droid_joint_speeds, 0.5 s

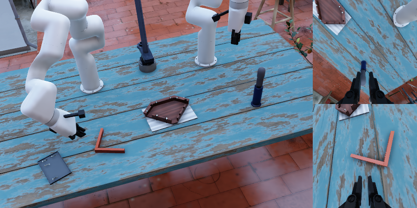R joints 10 22 -38 119 39 73 -134, 473 -419 90, -12 53 -84, 98 -6 -18, 12. L joints 54 -40 -37 125 -23 89 74, 390 328 338, 1 0 -100, -76 65 0, 17. Camera 1536 -288 1113, -73 15 -67, 27 96 -7

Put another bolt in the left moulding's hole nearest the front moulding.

[-0.88, 0.81, 0.27, -1.09, 0.12, 0.92, -0.68, 0.86, 0.00, 0.00, 0.00, 0.00, 0.00, 0.00, 0.00, 0.81]
